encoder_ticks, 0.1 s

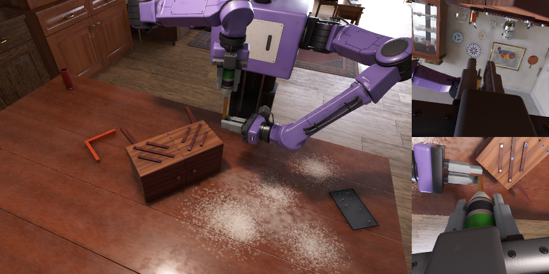R joints 105 19 99 97 -29 -127 111, 424 4 371, 0 -1 -100, 26 -97 1, 37. L joints 109 40 37 109 54 -54 51, 425 14 230, -10 -98 -14, 99 -10 0, 14. Torso joints 775. Base. Camera 1066 182 785, -68 -25 -69, -38 93 3
3238,2262,3173,3150,1715,602,3309,37,3290,2508,2471,3285,2663,1435,2627,14,775,0,0,2048

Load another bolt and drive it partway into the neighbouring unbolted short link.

3237,2263,3175,3152,1714,603,3309,27,3290,2508,2472,3285,2663,1435,2627,14,775,0,0,2048
